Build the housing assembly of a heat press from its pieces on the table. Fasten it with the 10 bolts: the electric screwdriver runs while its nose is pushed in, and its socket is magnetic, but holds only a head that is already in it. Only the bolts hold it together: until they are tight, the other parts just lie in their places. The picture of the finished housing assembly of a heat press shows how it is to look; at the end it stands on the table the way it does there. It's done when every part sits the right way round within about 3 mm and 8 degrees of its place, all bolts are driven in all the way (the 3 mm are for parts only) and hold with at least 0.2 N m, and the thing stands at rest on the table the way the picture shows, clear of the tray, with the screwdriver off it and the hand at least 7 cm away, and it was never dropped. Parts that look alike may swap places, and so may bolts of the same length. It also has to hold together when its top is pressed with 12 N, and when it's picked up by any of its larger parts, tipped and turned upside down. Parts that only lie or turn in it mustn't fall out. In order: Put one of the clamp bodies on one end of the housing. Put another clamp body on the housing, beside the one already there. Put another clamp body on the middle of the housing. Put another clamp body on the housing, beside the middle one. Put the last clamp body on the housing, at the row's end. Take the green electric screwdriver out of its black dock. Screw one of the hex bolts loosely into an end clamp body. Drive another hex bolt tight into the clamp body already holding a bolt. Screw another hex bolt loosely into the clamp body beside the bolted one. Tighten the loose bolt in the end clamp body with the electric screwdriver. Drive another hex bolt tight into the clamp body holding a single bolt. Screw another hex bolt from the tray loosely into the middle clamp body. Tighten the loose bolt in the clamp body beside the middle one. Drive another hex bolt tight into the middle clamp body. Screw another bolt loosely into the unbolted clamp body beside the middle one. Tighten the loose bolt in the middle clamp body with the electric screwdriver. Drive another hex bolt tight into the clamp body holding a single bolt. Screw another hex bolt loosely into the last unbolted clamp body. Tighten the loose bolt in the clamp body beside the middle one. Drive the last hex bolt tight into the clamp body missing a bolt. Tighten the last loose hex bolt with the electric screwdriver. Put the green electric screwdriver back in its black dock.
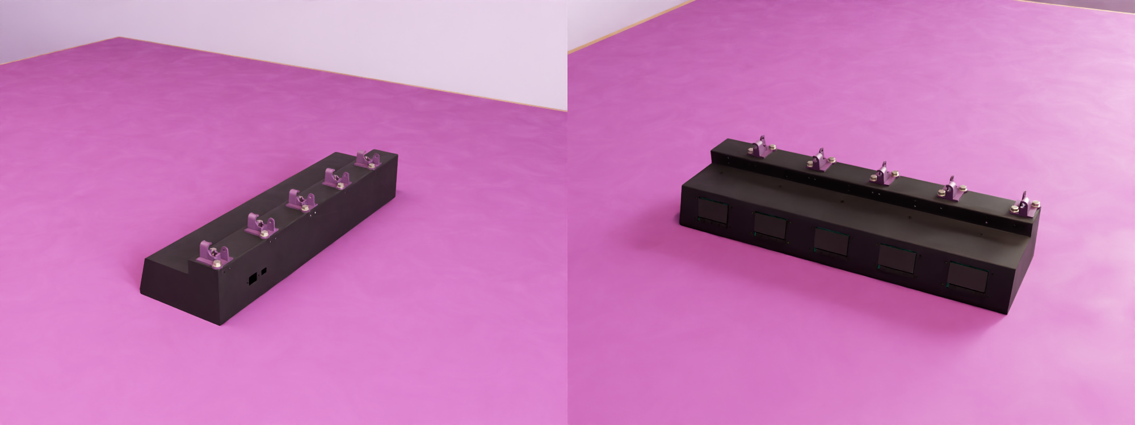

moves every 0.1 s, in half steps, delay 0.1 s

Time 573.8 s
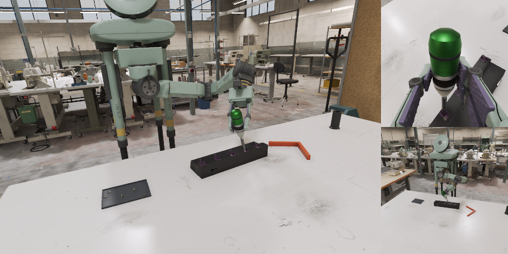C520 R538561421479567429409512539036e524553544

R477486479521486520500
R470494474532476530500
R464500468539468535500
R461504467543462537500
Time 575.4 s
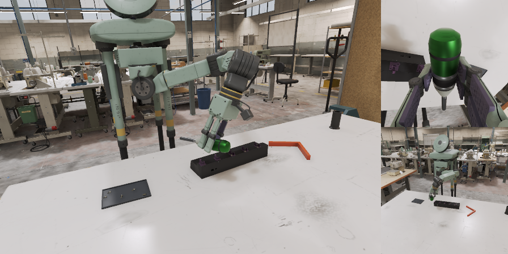C520 R512566396460592493438468428036e530513490

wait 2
B499499500
B492496500
B480489500
B468481500
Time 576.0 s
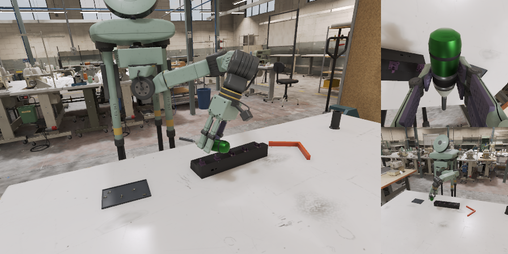C520 R511566396460592493439468428036e529513491

B458475500
B453473500
B454474500
B460477500
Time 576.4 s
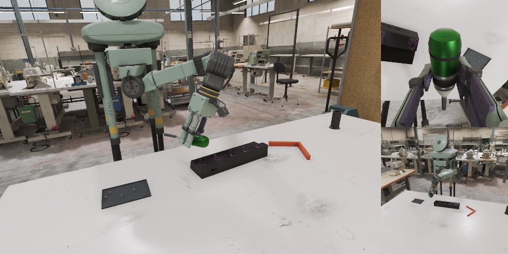C520 R495566408461592493438468428036e514513503

B471483500
B483490500
hold
hold
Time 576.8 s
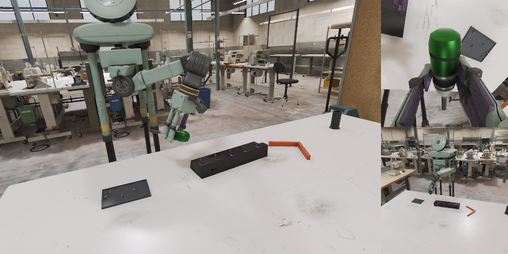C520 R482565418461592493438468428036e501513513

R502500498
hold
hold
hold
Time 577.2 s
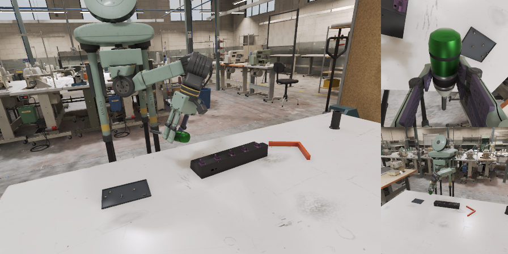C520 R482566418460592493438468428036e501513512

hold
hold
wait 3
R498500498504498498500
R489506493517494492500
